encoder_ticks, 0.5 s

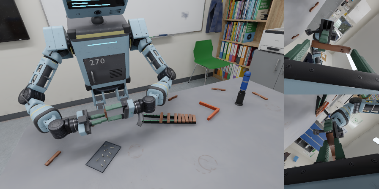R joints 53 38 -51 85 144 -56 -70, 469 -79 137, -1 100 0, -87 -1 50, 15. L joints 60 25 -60 85 137 -41 26, 481 -53 158, 2 -100 1, 50 2 87, 110. Torso joints 449. Base. Camera 1097 -61 585, -84 25 -49, 32 95 -7
2648,2483,1465,3019,3682,1411,1253,15,2728,2329,1369,3011,3611,1582,2344,110,449,0,0,2048

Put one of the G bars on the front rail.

2649,2483,1465,3018,3682,1410,1253,8,2731,2317,1364,3007,3604,1590,2348,93,449,0,0,2048
